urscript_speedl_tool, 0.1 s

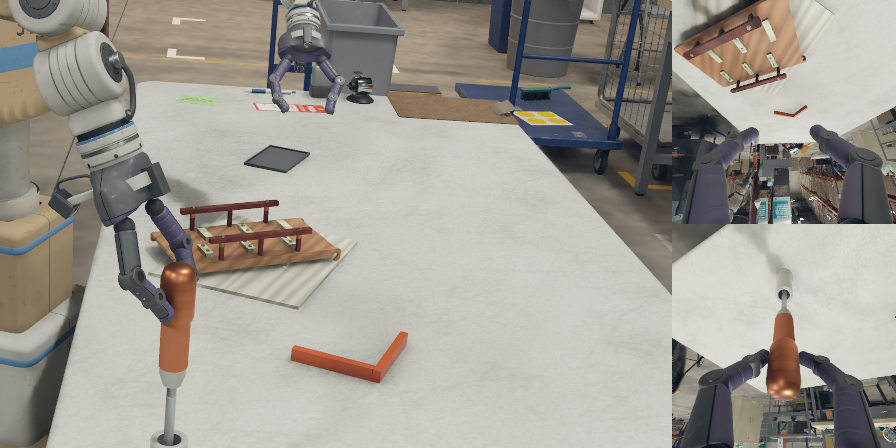R -115 475 987, 43 89 -14, 33 -1 94, 29, tips 0 -23 145, 0 22 145. L -3 488 1807, 12 71 -70, 99 0 16, 60, tips 0 38 146, 0 -38 147. Base. Camera 739, 3 36 93, 100 -9 0

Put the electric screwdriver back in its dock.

speedl(in_tool([0.050, -0.004, 0.096, 0.00, 0.03, 0.00]), a=5) # right
rq_move(227) # right
set_thumb([0.000, 0.000, 0.000]) # right
set_index([0.000, 0.000, 0.000]) # right
speedl(in_tool([0.000, 0.000, 0.000, 0.00, 0.00, 0.00]), a=5) # left
rq_move(135) # left
set_thumb([0.000, 0.000, 0.000]) # left
set_index([0.000, 0.000, 0.000]) # left
set_base([0.000, 0.000, 0.00])
